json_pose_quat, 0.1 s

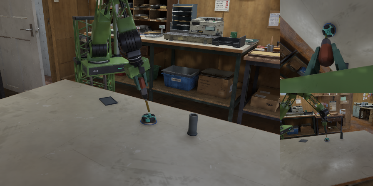R 931 -42 186, -5 28 -96, 11 -95 -28, 31. Base. Camera 1985 -552 599, -85 40 -35, 42 91 0
{"arm": {"position": [0.931, -0.042, 0.186], "rotation": [0.142, -0.988, -0.060, 0.016], "gripper": 0.031}, "base": [0.000, 0.000, 0.000]}

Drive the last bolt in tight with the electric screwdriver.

{"arm": {"position": [0.948, -0.033, 0.190], "rotation": [0.065, -0.996, -0.059, 0.013], "gripper": 0.000}}
